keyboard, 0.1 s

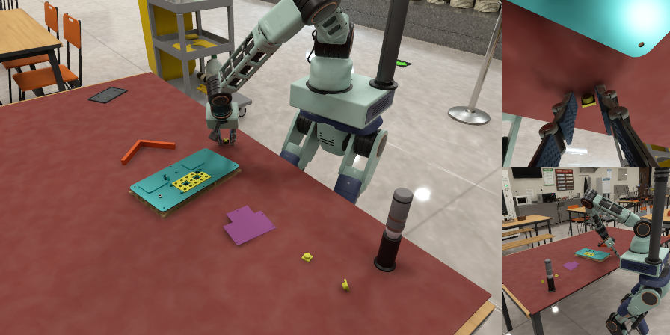R -91 647 1125, 0 85 53, -100 0 0, 29. Base. Camera 671, 0 56 83, 100 1 0

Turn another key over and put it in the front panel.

> r2 w1 k2 x1
